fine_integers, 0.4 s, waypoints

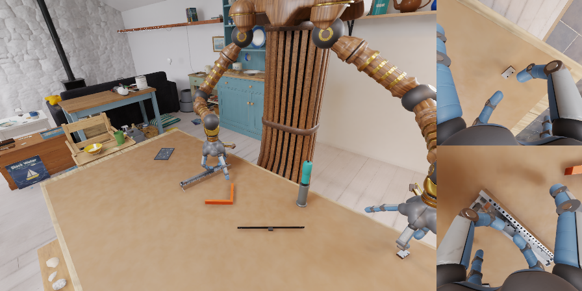R 508 -99 37, 0 0 -100, 98 -20 0, 32, tips 0 -27 163, 116 0 177, 0 25 164, -116 0 177. L 417 747 67, 1 0 -100, -95 32 -1, 48, tips 0 34 163, 145 0 158, 0 -34 163, -146 0 157. Base. Camera 1161 658 737, -59 -65 -49, -71 70 -7
50776,-9863,3708,24302,19902,-100,3240,0,-2658,16326,11556,8,17687,-8,2542,16373,-11582,2,17679,41699,74725,6685,-18283,25488,-66,4795,0,3396,16292,14547,0,15770,-25,-3359,16310,-14598,3,15732,0,0,0

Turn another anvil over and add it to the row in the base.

50845,-10055,2461,24323,19861,-82,1783,0,-1619,15619,11555,8,17689,-20,931,15251,-11583,2,17676,41700,74723,6685,-18282,25487,-73,4800,0,3398,16284,14571,0,15831,-24,-3367,16303,-14662,3,15668,6,-1,1
